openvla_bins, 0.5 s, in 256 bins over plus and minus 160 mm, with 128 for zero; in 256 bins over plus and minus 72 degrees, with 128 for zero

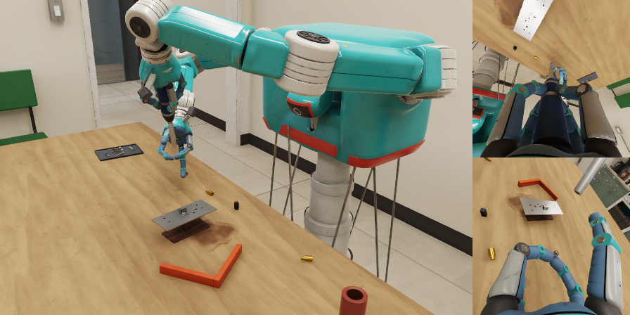R -167 4 1145, -2 80 -60, -97 12 19, 0, tips 0 -5 111, 76 0 122, 0 6 111, -75 0 122. L -154 -122 932, 0 61 79, -83 44 -34, 23, tips 0 17 121, 18 0 122, 0 -20 122, -19 0 122. Base. Camera 1315, 1 -92 -38

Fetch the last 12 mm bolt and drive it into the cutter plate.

132 147 110 128 128 128 0 128 128 128 128 128 128 128 128 128 128 128 128 128 128 128 128 128 128 17 128 128 128 128 128 128 128 128 128 128 128 128 128 128 128
